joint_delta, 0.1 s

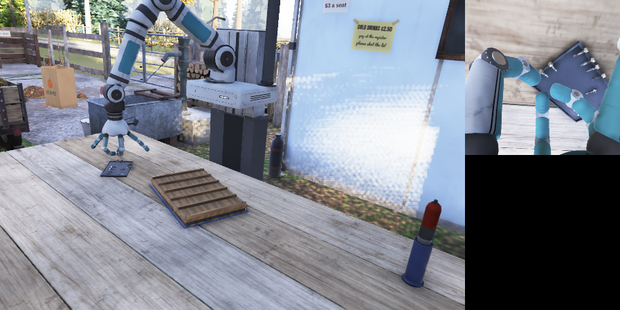R joints 15 45 111 0 24 -56, 519 -125 797, 0 0 -100, 75 66 0, 19, tips 0 -17 132, 113 -37 129, 10 14 133, -11 14 132, -113 -37 129. Torso joints 716. Base. Camera 1206 1059 1293, -72 -60 -34, -65 75 5

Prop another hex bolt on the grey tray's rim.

R482495492494530689501t500501500i500500500m500500499r500500500l500500500 B500500500
